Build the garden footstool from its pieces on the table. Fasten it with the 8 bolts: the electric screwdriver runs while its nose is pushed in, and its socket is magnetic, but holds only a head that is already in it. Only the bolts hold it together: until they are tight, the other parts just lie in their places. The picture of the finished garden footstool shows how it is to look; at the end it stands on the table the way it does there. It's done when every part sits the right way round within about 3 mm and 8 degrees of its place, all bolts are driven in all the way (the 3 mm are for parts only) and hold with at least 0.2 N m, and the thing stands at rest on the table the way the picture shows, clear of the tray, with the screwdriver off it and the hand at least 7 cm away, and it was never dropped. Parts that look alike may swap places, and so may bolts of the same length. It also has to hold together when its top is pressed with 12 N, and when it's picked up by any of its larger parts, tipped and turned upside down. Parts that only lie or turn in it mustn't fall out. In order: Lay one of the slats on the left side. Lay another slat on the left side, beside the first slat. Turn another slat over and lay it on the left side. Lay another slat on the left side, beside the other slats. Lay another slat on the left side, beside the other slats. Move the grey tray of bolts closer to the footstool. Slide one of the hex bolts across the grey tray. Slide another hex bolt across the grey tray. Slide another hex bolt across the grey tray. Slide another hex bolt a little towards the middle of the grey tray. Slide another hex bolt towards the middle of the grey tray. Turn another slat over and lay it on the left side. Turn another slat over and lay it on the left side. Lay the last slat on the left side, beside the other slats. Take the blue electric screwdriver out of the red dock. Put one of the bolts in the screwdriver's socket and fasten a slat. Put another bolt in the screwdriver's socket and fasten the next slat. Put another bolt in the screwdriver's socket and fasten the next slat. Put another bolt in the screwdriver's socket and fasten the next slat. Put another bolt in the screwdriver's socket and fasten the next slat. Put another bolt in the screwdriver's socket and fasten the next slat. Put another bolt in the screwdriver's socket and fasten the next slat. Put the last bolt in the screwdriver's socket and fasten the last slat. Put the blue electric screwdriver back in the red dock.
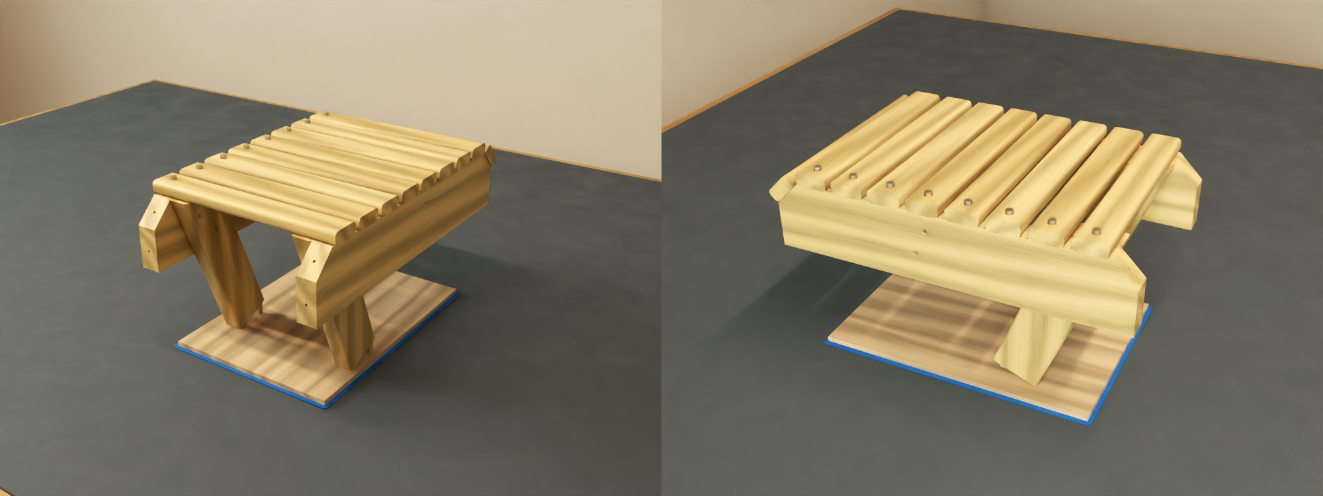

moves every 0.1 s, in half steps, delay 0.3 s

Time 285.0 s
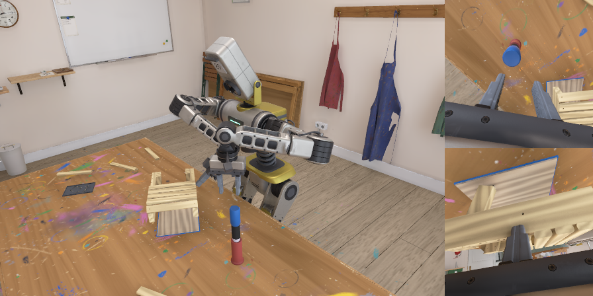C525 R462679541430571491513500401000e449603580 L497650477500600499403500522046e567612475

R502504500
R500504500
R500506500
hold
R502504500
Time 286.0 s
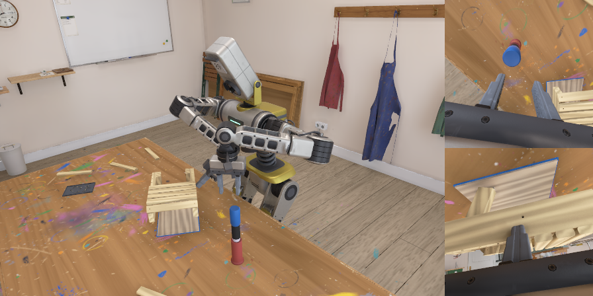C525 R462681541430571491513500401000e449604579 L497650477500600499403500522046e567612475

R510498501
R512498501
R510500501
hold
hold
R500500500
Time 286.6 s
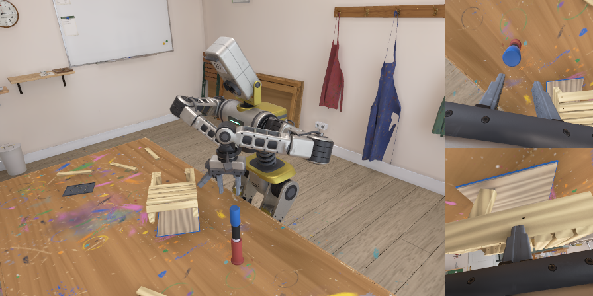C525 R464680541430571491513500401000e450604579 L497650477500600499403500522046e567612475

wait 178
R500492500
R502478500
R500452500
R496428502
R492412507500502498500
R489402513498502496500e493430547
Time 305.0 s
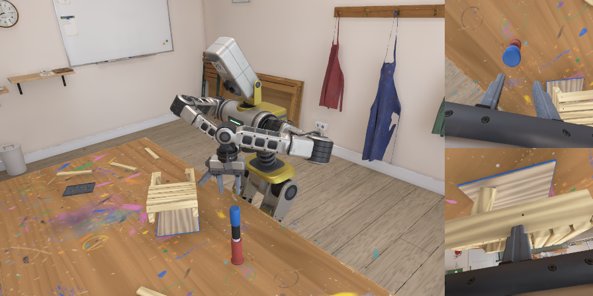C525 R465677541430571491513500401000e450603579 L497650477500600499403500522046e567612475

R483400519498504494500e498416562
R478400528497506492500e497416576
R471408538495508488500
R463418547495508486500
R456432557495510482500
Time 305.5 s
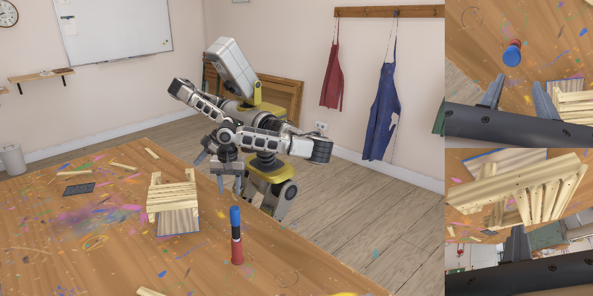C525 R462652544433573492511498401000e448587590 L497650477500600499403500522046e567612475

R448440564495512480500
R445450568495514480500
R443462572494514478500
R439472574494516476500e462520611
R437480577494518476500
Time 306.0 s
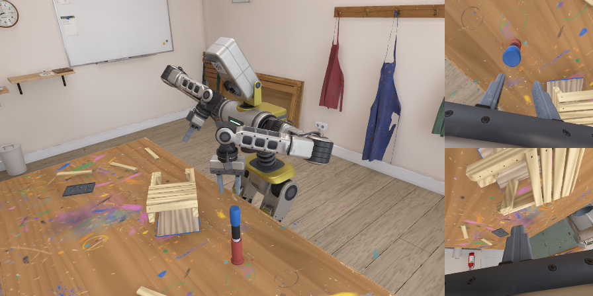C525 R450633559444583493501492400000e437578615 L497650477500600499403500522046e567612475

R435490577496518476500
R435498577496516476500
R435506577496518476500
R437512579498518476500
R439518576500518476500
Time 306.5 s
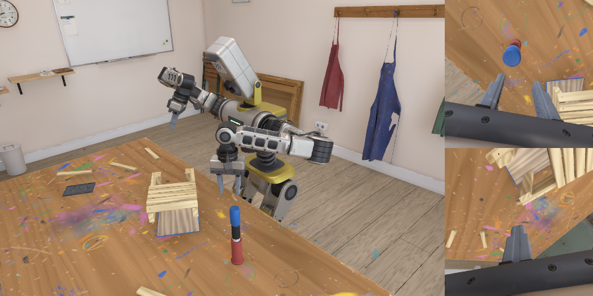C525 R434627579463593495484488402000e427585645 L497650477500600499403500522046e567612475

R439520572500518478500
R443528570500518478500
R445536572500518478500
R451546566501516480500e514538549
R454554557503514484500
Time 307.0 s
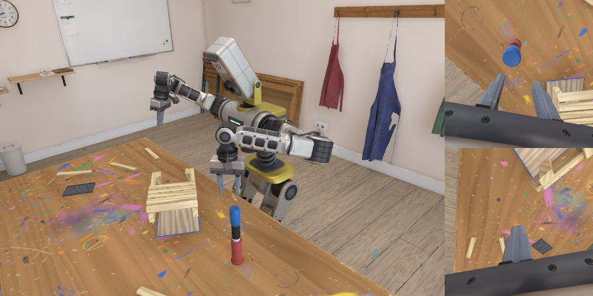C525 R417631599483599498466492406000e426599667 L497650477500600499403500522046e567612475

R467556542503510488500
R480556525501506492500
R491544513
R496530504
R500516502
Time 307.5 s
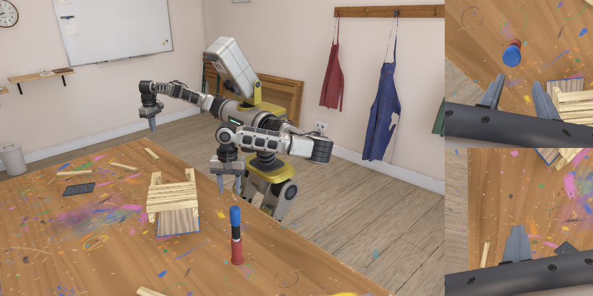C525 R406644614500600500454500411000e428610679 L497650477500600499403500522046e567611475

hold
hold
hold
hold
hold
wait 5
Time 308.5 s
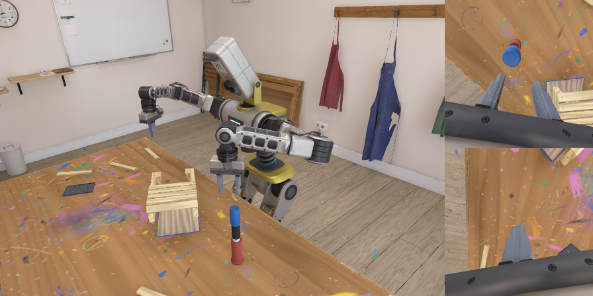C525 R405650615500600500454500411000e429613681 L497650477500600499403500522046e567611475

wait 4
B499500501
R500500496 L504500500 B495500507
R499500484500498500500 L516500497500496500500 B488500518
R498498468500494500500 L533498492500492500500 B478499532
R499498456500490500500 L547498489500490500500 B469499545
R503498452500488500500 L551500490500488502500 B461498556
R505498452500490502500 L550500494500490500500 B456498564
R507500457500490502500 L544500497500490500500 B451497571
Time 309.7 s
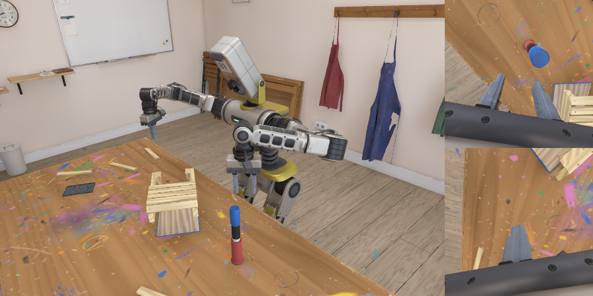C525 R409650606500600500462500407000e427612676 L515650478500600499401501512046e580613480

R508500467498492500500 L534498500500492500500 B449496575
R506500477498494500500 L524498502500494500500 B448496577
R503500488 L514498503 B448496576
L504500502 B450497572
R496500506500502500500 L494500500500502500500 B455497566
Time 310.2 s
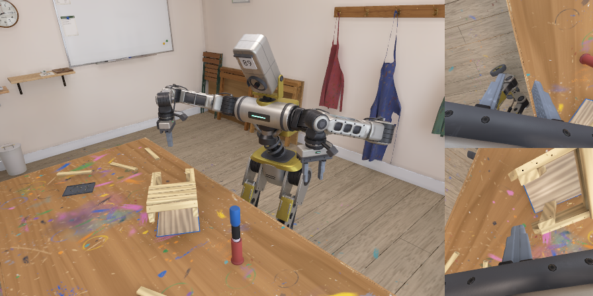C525 R434650581500600500496500400000e429609653 L576650496500600500402500478046e634618516

R491500515500504500500 L482500495500504500500 B461498559
R484502523500506500500 L471502490502506498500 B467498549
R478502530500508500500 L465500486502508498500 B475499537
R474500536500510500500 L457500483500510500500 B484500523
R471502540500510500500 L450500479500510500500 B493500510
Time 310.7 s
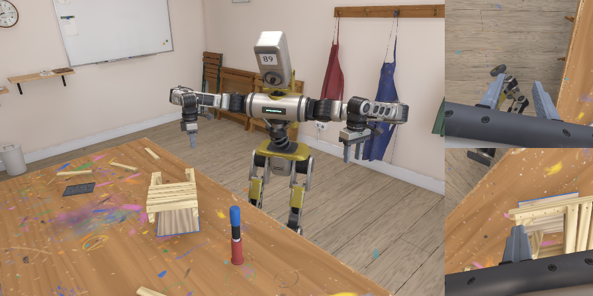C525 R460650575500600500520500402000e437609642 L618650526500600499410500456046e671619563

R473502540500510500500 L452502479500510500500
R476502534500510498500 L461500485500510500500
R488500523 L475500492
R497498510502502500500 L490500495
hold
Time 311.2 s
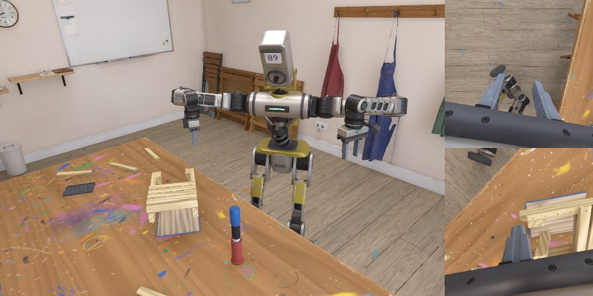C525 R459650584500600499516500401000e438612650 L615650530500600500409500459046e673614570

R500500500
R498500502 L498500500500502500500
hold
L500500500
L500500500
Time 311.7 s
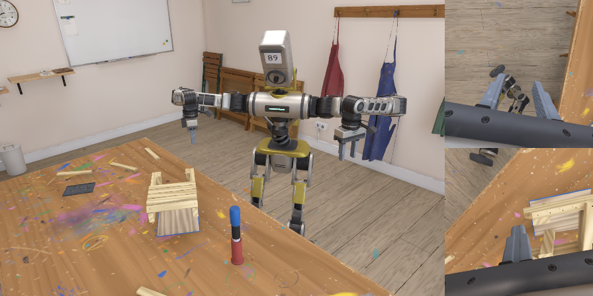C525 R458650586500600500515500401000e438613653 L613650529500600500408500460046e671612568

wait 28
B501500502
R504500496 L506500502500498500500 B506500508
R507500485500496500500 L514500505500496500500 B513500518
R514500473500492500500 L525502508500494500500 B520501528
R518502467500492500500 L531502512500492500500 B527501538
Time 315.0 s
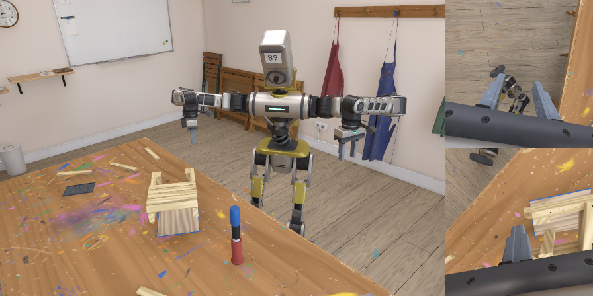C525 R458650585500600500515500401000e438613653 L613650529500600500408500460046e671612568

R522500468500492500500 L533500516500492500500 B533501547
R520500469500492500500 L531500518500492500500 B539502555
R520500473500492500500 L527500518500492500500 B544502562
R520500477500492500500 L525502516502492500500 B549503568
R519502481500494500500 L521502517502494500500 B552503573
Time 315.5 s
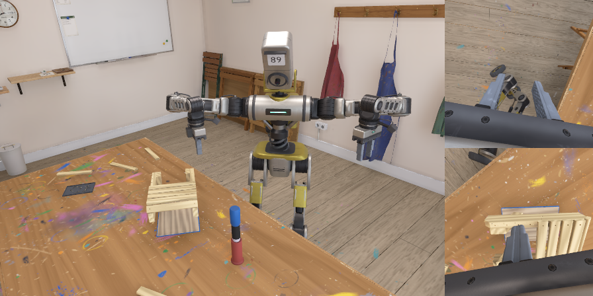C525 R468650552500600500534500406000e436612620 L631650527500600499418500443046e680615574

R517502483500494500500 L517500515500494500500 B554504577
R517500487 L515500513 B556504580
R513498491500496500500 L511500511500496500500 B558505582
R510500495 L507500508 B558505582
L502500504 B557504581
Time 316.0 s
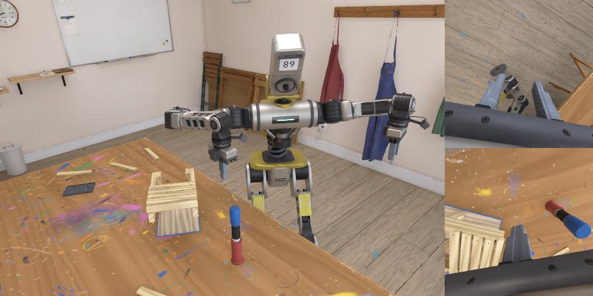C525 R496650498500600501563500422000e445610556 L659650527500600500441500420046e690619586

R498500502 L500500500 B555504578
R492500503498502500500 L496500496 B552504574
R490500503 L497500490500502500500 B549503569
R486498505500504500500 L497500486500504500500 B545502564
R480498505500504500500 L495500482500506500500 B540502557
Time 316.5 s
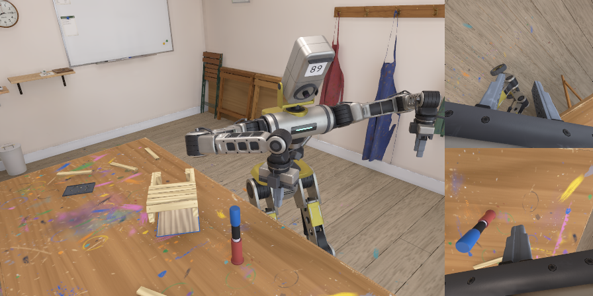C525 R539650454500600501584500445000e473610492 L685650531500600500468500405046e697620597

R476500506500506500500 L494500478500506500500 B534502549
R472498506500508500500 L494500474500506500500 B528501540
R468498504500508500500 L494500470500508500500 B521501530
R464500505500508500500 L492498467500508500500 B515500520
R462500505500508500500 L491498465500508500500 B507500511
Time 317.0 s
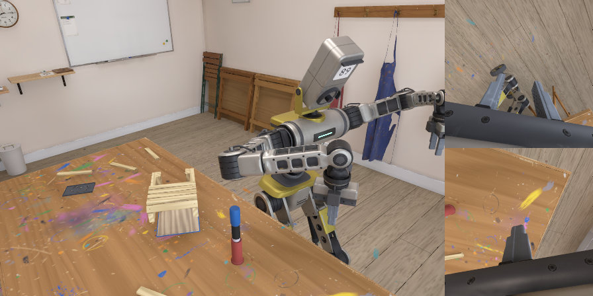C525 R571650431500600500592501460000e502610454 L701650533500600500485500401046e700618602

R460500503500508500500 L491500463500508500500
R464500503500508500500 L492500469500508500500
R476498504500506500500 L494498478500506500500
R488500501 L497500488
L500500496
